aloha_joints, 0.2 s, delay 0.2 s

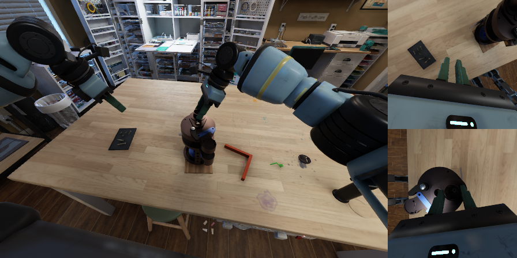R joints 121 3 -81 53 107 -84 -55, 599 62 218, -11 41 -90, 96 27 0, 38. L joints 119 66 -69 111 94 -88 10, 515 317 274, 31 -22 -93, -57 -82 0, 15. Torso joints 377. Base. Head 10 45. Camera 206 14 522, 70 12 -70, 17 -99 0
[2.079, 1.159, -1.201, 1.930, 1.634, -1.535, 0.172, 0.14, 2.113, 0.044, -1.414, 0.918, 1.860, -1.461, -0.966, 0.35, 0.377, 0.000, 0.000, 0.000, 0.171, 0.781]

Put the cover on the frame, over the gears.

[2.079, 1.159, -1.201, 1.931, 1.634, -1.535, 0.173, 0.14, 2.107, 0.036, -1.416, 0.902, 1.861, -1.475, -0.969, 0.26, 0.377, 0.000, 0.000, 0.000, 0.170, 0.781]
